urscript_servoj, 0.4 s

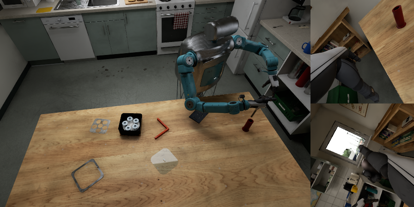R joints 48 14 -29 90 102 -38 49, 568 27 1095, -24 92 31, 95 29 -14, 0, tips 67 95 79, 21 31 71, 5 32 62. L joints 40 66 -31 125 54 -71 32, 480 291 903, 0 0 -100, -97 26 0, 71, tips 15 12 123, 15 -105 124, 6 -43 74. Torso joints 253. Base. Camera 894 -956 1902, -58 33 -75, 52 86 -3
servoj([0.8331, 0.2505, -0.5027, 1.5751, 1.7799, -0.6621, 0.8519]) # right
rq_move(255) # right
set_thumb([0.067, 0.095, 0.079]) # right
set_index([0.021, 0.031, 0.071]) # right
set_middle([0.005, 0.032, 0.062]) # right
servoj([0.7016, 1.1444, -0.5430, 2.1872, 0.9472, -1.2476, 0.5574]) # left
rq_move(66) # left
set_thumb([0.015, 0.012, 0.123]) # left
set_index([0.015, -0.105, 0.124]) # left
set_middle([0.006, -0.043, 0.074]) # left
set_torso([0.253])
set_base([0.000, 0.000, 0.0000])

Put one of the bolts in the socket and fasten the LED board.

servoj([0.8343, 0.2548, -0.5032, 1.5785, 1.7784, -0.6629, 0.8557]) # right
set_thumb([0.065, 0.096, 0.080]) # right
set_index([0.021, 0.032, 0.065]) # right
set_middle([0.005, 0.035, 0.057]) # right
servoj([0.7027, 1.1433, -0.5431, 2.1909, 0.9460, -1.2509, 0.5607]) # left
set_base([0.000, -0.017, -0.0516])
